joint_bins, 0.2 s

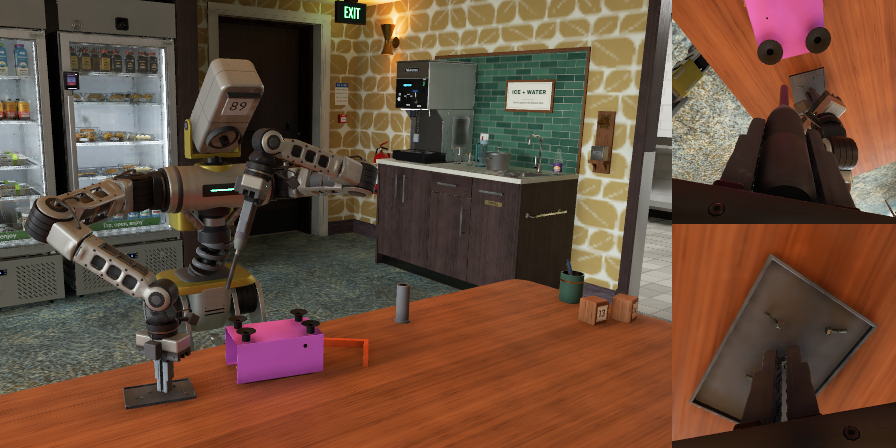R joints 87 53 -121 104 -101 58 -70, 398 -261 780, 0 0 -100, 81 58 0, 6. L joints 97 16 -69 105 -79 92 146, 352 -47 1109, 2 -31 -95, 81 -56 20, 32. Torso joints 410. Base. Camera 1692 -629 1411, -83 52 -20, 53 85 2

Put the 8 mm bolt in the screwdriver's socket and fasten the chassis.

127 127 128 127 127 127 128 8 128 128 128 128 128 128 128 51 128 128 128 128
